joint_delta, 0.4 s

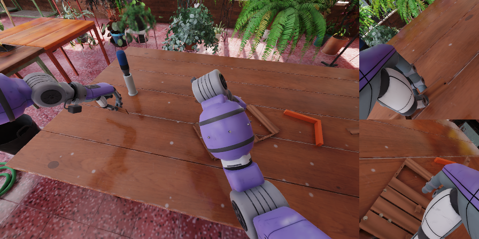R joints 64 -8 -30 92 -33 -115 66, 556 -77 73, 3 -5 -100, 59 -81 6, 72, tips 15 -12 123, 15 106 124, 7 44 74, -10 41 66. L joints 122 85 -112 109 75 -21 12, 512 349 83, 18 -9 -98, -92 32 -20, 0, tips 16 -40 123, 23 -56 125, 6 -53 125, -10 -43 55. Torso joints 365. Base. Head 13 50. Camera 180 17 480, 63 14 -77, 22 -97 0

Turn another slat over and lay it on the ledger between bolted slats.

R497516489514515507494493t500504501i500496501m500500500r500500500 L521443524516458406754500t499489496i499506498m500506497r500501500 B500500500 E499500
